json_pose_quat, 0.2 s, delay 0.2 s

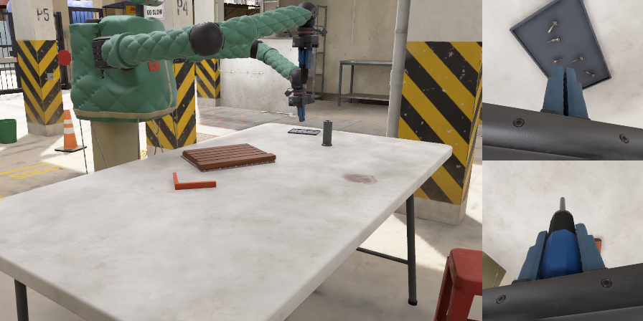R 818 96 356, 0 1 -100, 87 -50 0, 31. L 711 425 69, 13 0 -99, 62 78 8, 2. Base. Camera 1387 -1719 470, -41 87 -27, 90 43 0
{"right": {"position": [0.818, 0.096, 0.356], "rotation": [0.003, -0.865, -0.502, -0.002], "gripper": 0.031}, "left": {"position": [0.711, 0.425, 0.069], "rotation": [0.060, 0.331, 0.942, 0.022], "gripper": 0.002}, "base": [0.000, 0.000, 0.000]}

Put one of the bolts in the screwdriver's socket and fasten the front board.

{"right": {"position": [0.819, 0.096, 0.356], "gripper": 0.000}, "left": {"position": [0.739, 0.339, 0.098], "rotation": [0.225, 0.243, 0.942, 0.054], "gripper": 0.000}}
